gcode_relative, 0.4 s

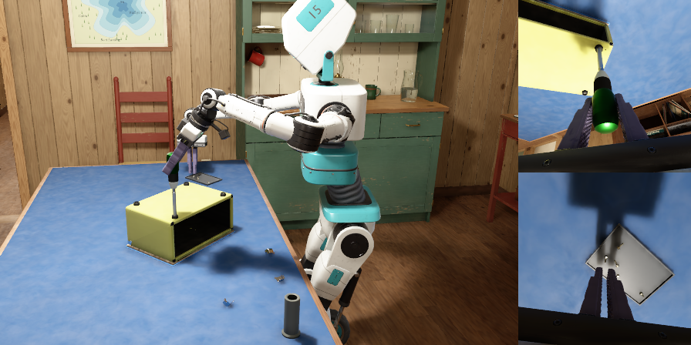R 605 -413 42, 1 6 -100, -99 13 0, 9. L 567 352 314, 54 -9 -84, 17 99 0, 38. Base. Camera 288 1880 829, 0 -95 -33, -100 -1 1

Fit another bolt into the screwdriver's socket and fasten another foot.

T1 G91 G1 X0.0 Y0.0 Z0.0 A0.0 B0.0 C0.0 S9.4
T2 G91 G1 X2.3 Y0.1 Z-0.9 A0.0 B0.0 C0.0 S0.5
